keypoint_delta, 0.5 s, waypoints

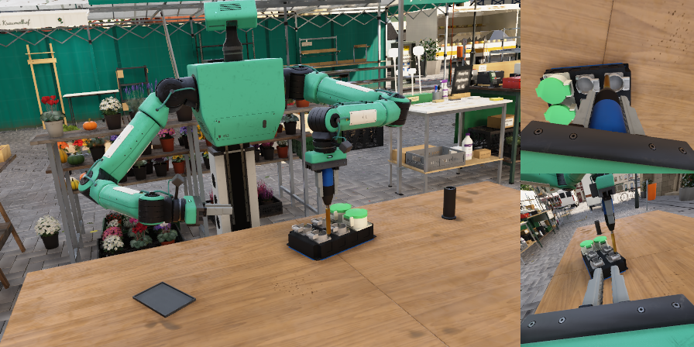R -125 419 1164, 96 15 23, 24 1 -97, 13. L 166 402 1212, 1 100 -2, -95 0 -32, 36. Base. Camera 600, -2 27 96, 100 7 0

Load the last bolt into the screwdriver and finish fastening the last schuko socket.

R500500500 L500512501534500511466500488 B500500500
